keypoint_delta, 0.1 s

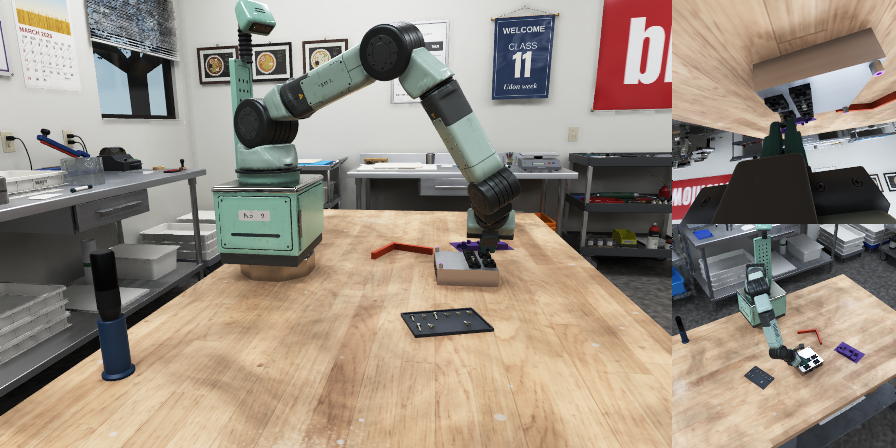R 348 281 994, 22 69 69, -95 1 30, 8. Camera 372, 0 22 98, 100 2 0

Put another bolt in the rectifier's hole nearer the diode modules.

R506514516501482515517482512
